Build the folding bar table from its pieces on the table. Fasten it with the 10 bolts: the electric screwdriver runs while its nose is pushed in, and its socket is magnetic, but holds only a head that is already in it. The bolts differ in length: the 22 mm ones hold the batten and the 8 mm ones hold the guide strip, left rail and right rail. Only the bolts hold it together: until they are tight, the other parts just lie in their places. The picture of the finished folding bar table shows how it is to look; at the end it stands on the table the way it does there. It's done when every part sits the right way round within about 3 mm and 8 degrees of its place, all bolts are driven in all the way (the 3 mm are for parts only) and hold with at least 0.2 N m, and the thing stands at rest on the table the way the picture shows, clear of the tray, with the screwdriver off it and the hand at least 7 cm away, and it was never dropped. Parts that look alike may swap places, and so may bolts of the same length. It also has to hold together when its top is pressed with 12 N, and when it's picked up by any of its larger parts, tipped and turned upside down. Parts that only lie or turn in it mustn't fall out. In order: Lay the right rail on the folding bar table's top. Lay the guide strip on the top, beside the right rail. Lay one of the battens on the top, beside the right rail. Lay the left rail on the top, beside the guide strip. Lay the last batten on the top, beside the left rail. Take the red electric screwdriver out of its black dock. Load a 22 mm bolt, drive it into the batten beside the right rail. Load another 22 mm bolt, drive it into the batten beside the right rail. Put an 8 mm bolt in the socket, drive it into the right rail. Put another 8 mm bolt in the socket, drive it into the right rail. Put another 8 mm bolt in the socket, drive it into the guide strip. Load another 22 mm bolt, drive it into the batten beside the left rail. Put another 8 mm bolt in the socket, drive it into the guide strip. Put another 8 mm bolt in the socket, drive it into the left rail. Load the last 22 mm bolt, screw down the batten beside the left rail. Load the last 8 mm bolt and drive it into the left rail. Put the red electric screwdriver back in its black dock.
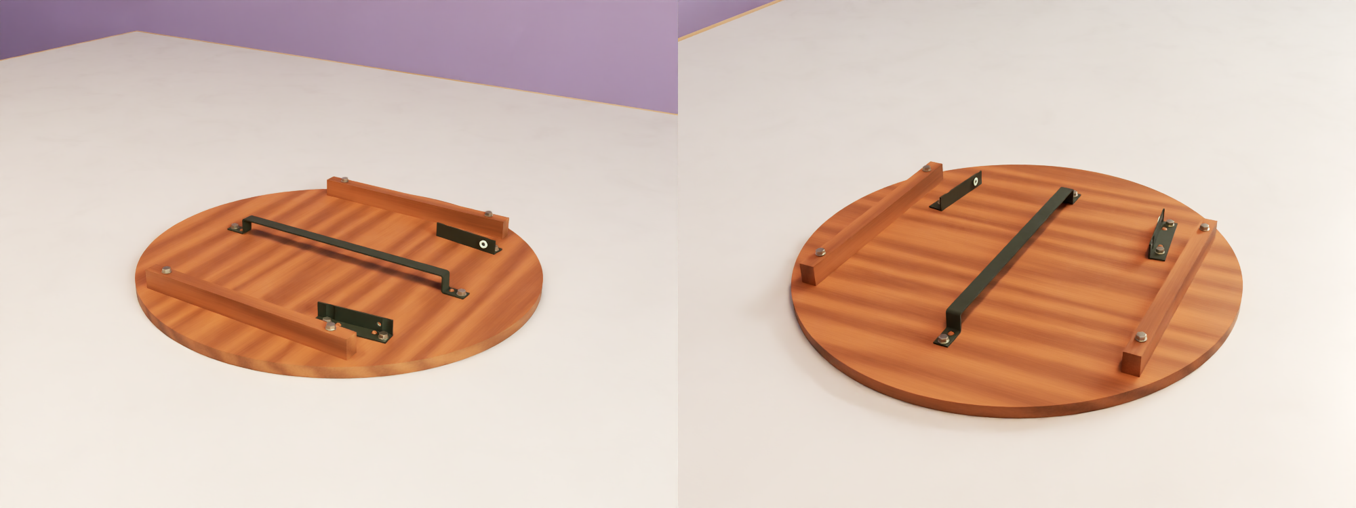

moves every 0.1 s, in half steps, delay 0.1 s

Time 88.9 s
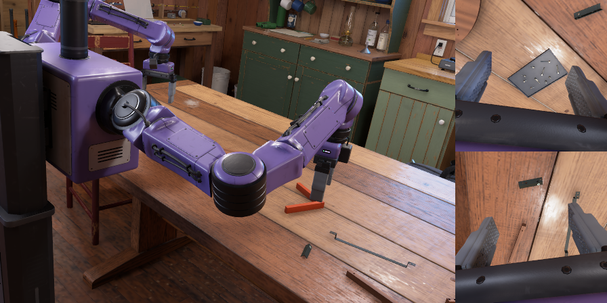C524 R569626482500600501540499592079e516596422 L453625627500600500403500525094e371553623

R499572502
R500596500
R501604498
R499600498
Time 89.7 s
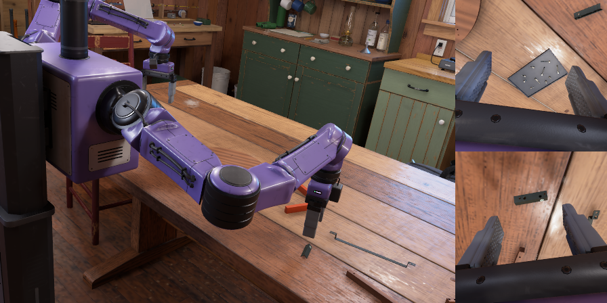C524 R569651482500600500539500592075e512601420 L453625627500600500403500525094e371553623

hold
hold
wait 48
R498514501
R498536501
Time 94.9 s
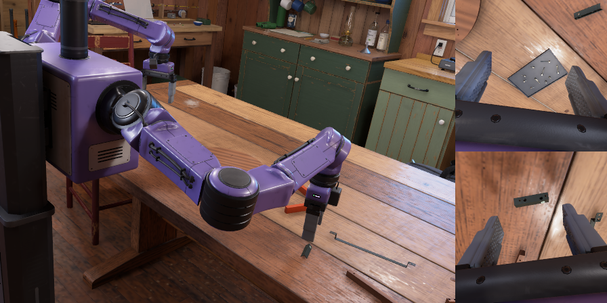C524 R568652482500600501539499592075e512602419 L453625627500600500403500525094e371553623

R498556499e498510501
R501566498
R501564498
R500554500
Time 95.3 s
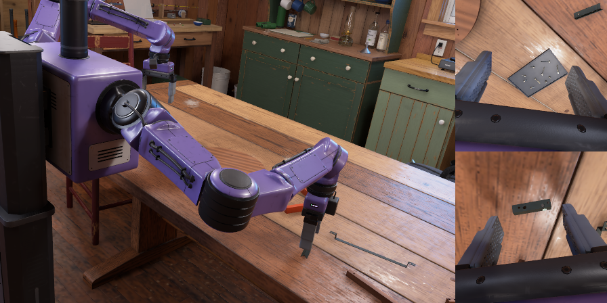C524 R568661482500600500540500592075e512603420 L453625627500600500403500525094e371552623

R498538499
hold
R498508499500500500500
hold
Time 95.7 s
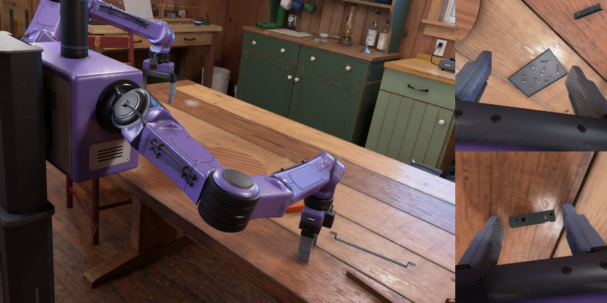C524 R568668482500600501539499592075e512603420 L453625627500600500403500525094e371552623

R500500500
hold
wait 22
R500500500500500500460
R500500500500500500460
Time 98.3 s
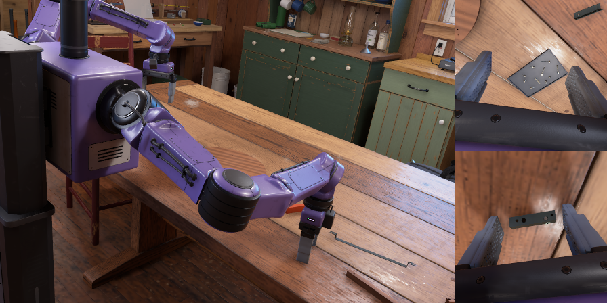C524 R568668482500600500539500592075e512603420 L453625627500600500403500525094e371552623

R500500500500500500460
R500500500500500500490
R500500500500500500490
R500500500500500500490
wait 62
L500500500500500500481
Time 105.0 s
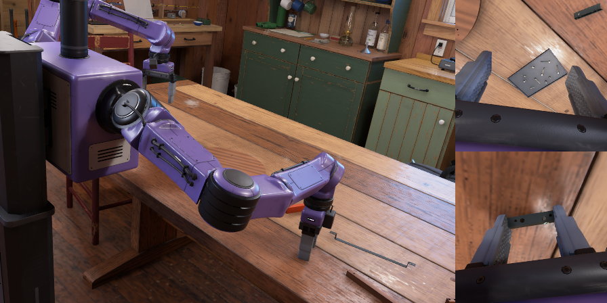C524 R568668482500600500539500592055e512603420 L453625627500600500403500525094e371552623

R502486501 L506502495495500496500
R502466501 L514504489486500490469
R492446514503492503500 L525506480476498483500
R475438536506478508500 L535508473466498473483
